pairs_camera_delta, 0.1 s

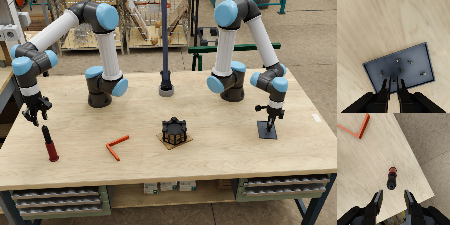R -586 28 1451, 2 79 61, -45 55 -70, 46. L 551 78 1740, 1 79 61, 43 -55 71, 13. Camera 1168, -1 -79 -61

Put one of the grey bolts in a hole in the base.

R: position x=+0 y=+0 z=+0 | L: position x=+1 y=+3 z=+4 rotation rx=+0.0 ry=+0.8 rz=+0.6
